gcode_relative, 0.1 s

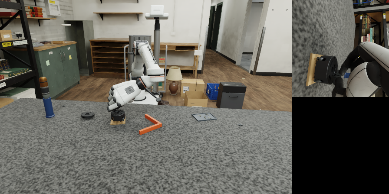R 683 -23 63, -37 -63 -68, 85 -53 3, 0, tips 26 51 154, 26 80 156, 9 64 89, -14 61 79, -31 60 72. Base. Camera 1567 256 487, -92 -11 -36, -12 99 1

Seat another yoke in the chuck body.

G91 G1 X0.2 Y0.9 Z1.4 A3.1 B-2.2 C-0.1 S0.0
